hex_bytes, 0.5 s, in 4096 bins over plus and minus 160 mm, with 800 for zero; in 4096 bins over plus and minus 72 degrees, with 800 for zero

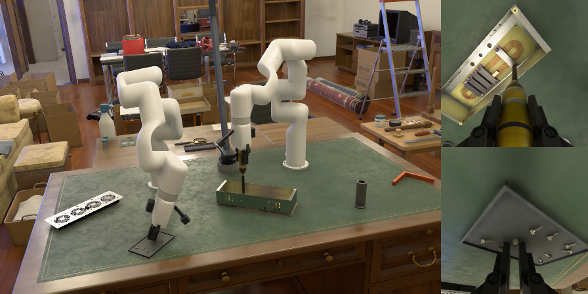R -281 822 1322, -40 92 -6, 15 0 -99, 11. L 56 667 1614, 0 100 0, -42 0 91, 33. Camera 856, -2 36 93, 100 5 0

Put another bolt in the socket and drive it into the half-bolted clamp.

81A7F6825800800800EA07FB80D80C800800800FFF
